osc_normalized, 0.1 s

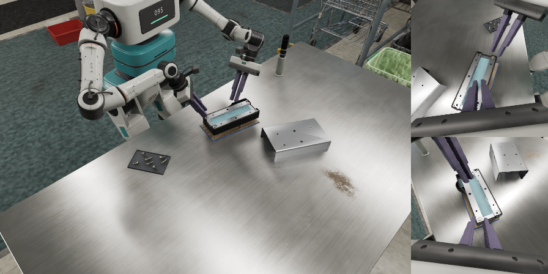R 423 -66 859, 38 38 -85, 62 -78 -7, 22. L 492 62 884, 5 -54 -84, -100 -8 -1, 10. Base. Camera 1042 -913 1745, -41 58 -70, 81 59 1

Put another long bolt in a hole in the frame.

[-0.009, -0.030, 0.072, 0.013, 0.008, -0.029, 0.65, 0.000, 0.000, 0.000, 0.000, 0.000, 0.000, 0.84, 0.000, 0.000, 0.000]
